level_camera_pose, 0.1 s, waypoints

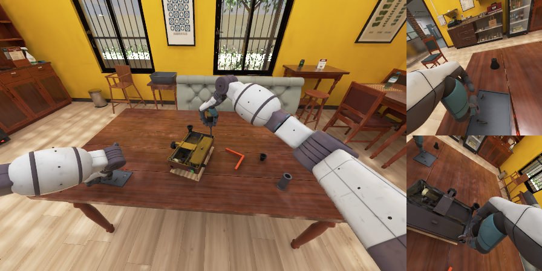R 40 441 684, 18 98 1, -85 15 50, 22, tips 21 31 152, 33 74 154, 9 73 154. L -539 634 419, -17 96 20, 92 8 39, 3, tips 24 -42 133, 27 -75 135, 8 -55 93. Base. Head 0 38. Camera 664, 0 62 79, 100 0 0
R510610421518598501415515550022t500500500i500500500m500500500 L365659355483596520592508539003t500500500i500500500m500500500 B500500500 E500500

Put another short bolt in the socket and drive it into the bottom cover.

R510610421516599502414513550007t502520494i497486495m500496498 L365658355482596520592508539002m500501499 E499501
